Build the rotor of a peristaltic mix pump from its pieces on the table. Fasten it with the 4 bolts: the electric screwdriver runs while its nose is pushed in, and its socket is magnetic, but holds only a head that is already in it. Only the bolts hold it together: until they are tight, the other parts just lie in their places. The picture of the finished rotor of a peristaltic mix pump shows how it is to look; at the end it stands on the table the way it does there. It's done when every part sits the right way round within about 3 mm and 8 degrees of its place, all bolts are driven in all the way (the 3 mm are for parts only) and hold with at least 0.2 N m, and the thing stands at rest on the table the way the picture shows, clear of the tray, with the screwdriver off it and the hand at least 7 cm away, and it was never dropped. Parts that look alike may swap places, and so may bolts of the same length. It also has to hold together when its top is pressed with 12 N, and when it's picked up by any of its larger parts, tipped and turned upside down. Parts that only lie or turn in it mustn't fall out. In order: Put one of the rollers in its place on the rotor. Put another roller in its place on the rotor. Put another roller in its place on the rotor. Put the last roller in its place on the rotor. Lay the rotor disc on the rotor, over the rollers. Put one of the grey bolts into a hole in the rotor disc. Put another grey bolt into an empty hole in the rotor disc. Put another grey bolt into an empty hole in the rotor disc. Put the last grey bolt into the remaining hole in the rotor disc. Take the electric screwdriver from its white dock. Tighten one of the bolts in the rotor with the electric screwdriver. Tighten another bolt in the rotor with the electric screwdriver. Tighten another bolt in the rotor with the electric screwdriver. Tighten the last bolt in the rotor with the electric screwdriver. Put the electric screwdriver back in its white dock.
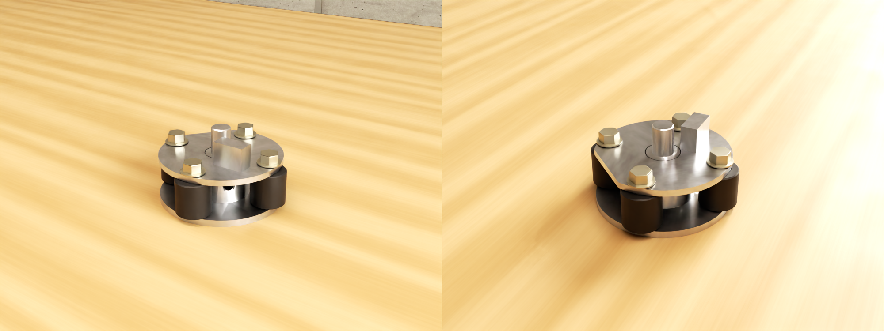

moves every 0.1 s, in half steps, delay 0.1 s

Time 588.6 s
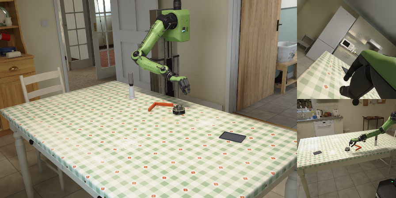C519 R552645708532582452551443436006t515532624i516562625m506543574r490540566e476603797

R519500526478480518500
R518502528478480518500
R515502528476480516500
R515502528476480516500
R513502529475482518500
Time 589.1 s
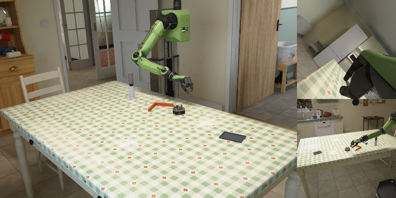C519 R557645714529575441570441460006t515532624i516562625m506543574r490540566e475605801

R515502531475482518500
R514502532475482515500
R511502532475482515500
R509500531474484516500
R508500532472484515500
